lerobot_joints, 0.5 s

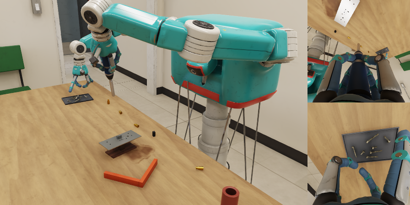R joints 39 88 -56 80 96 -69 58, 402 -605 816, 0 1 -100, 55 -84 -1, 8, tips 0 -11 111, 96 0 109, 0 11 111, -92 0 112. L joints 98 18 -59 51 -67 93 58, 488 -58 1070, -28 -41 -87, 96 -6 -28, 24, tips 0 17 122, 19 0 122, 0 -20 122, -19 0 122. Torso joints 410. Base. Camera 860 783 1315, -51 -77 -38, -83 55 1
{"right_j1.pos": 38.6, "right_j2.pos": 88.3, "right_j3.pos": -55.9, "right_j4.pos": 80.5, "right_j5.pos": 95.7, "right_j6.pos": -69.4, "right_j7.pos": 57.8, "right_grip.pos": 7, "right_thumb_x.pos": 0.0, "right_thumb_y.pos": -11.2, "right_thumb_z.pos": 110.9, "right_index_x.pos": 95.8, "right_index_y.pos": 0.0, "right_index_z.pos": 108.6, "right_middle_x.pos": 0.0, "right_middle_y.pos": 10.5, "right_middle_z.pos": 111.1, "right_ring_x.pos": -92.2, "right_ring_y.pos": 0.0, "right_ring_z.pos": 112.1, "left_j1.pos": 98.1, "left_j2.pos": 17.5, "left_j3.pos": -58.7, "left_j4.pos": 51.4, "left_j5.pos": -66.6, "left_j6.pos": 93.5, "left_j7.pos": 58.4, "left_grip.pos": 19, "left_thumb_x.pos": 0.0, "left_thumb_y.pos": 17.3, "left_thumb_z.pos": 121.9, "left_index_x.pos": 18.6, "left_index_y.pos": 0.0, "left_index_z.pos": 122.0, "left_middle_x.pos": 0.0, "left_middle_y.pos": -19.9, "left_middle_z.pos": 122.3, "left_ring_x.pos": -18.8, "left_ring_y.pos": 0.0, "left_ring_z.pos": 122.0, "t1.pos": 409.7, "forward.pos": 0.0, "left.pos": 0.0, "turn_left.pos": 0.0}

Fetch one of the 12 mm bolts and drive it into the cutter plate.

{"right_j1.pos": 37.7, "right_j2.pos": 88.3, "right_j3.pos": -55.9, "right_j4.pos": 81.4, "right_j5.pos": 95.5, "right_j6.pos": -68.2, "right_j7.pos": 73.3, "right_grip.pos": 7, "right_thumb_x.pos": 0.0, "right_thumb_y.pos": -11.1, "right_thumb_z.pos": 110.9, "right_index_x.pos": 96.0, "right_index_y.pos": 0.0, "right_index_z.pos": 108.5, "right_middle_x.pos": 0.0, "right_middle_y.pos": 10.6, "right_middle_z.pos": 110.7, "right_ring_x.pos": -96.1, "right_ring_y.pos": 0.0, "right_ring_z.pos": 108.2, "left_j1.pos": 98.1, "left_j2.pos": 17.6, "left_j3.pos": -58.7, "left_j4.pos": 51.5, "left_j5.pos": -66.6, "left_j6.pos": 93.5, "left_j7.pos": 58.5, "left_grip.pos": 7, "left_thumb_x.pos": -1.0, "left_thumb_y.pos": -7.8, "left_thumb_z.pos": 105.7, "left_index_x.pos": -16.4, "left_index_y.pos": -4.0, "left_index_z.pos": 96.0, "left_middle_x.pos": -3.0, "left_middle_y.pos": 21.1, "left_middle_z.pos": 83.3, "left_ring_x.pos": 21.2, "left_ring_y.pos": -3.0, "left_ring_z.pos": 86.0, "t1.pos": 409.7, "forward.pos": 0.2, "left.pos": 0.0, "turn_left.pos": 0.0}
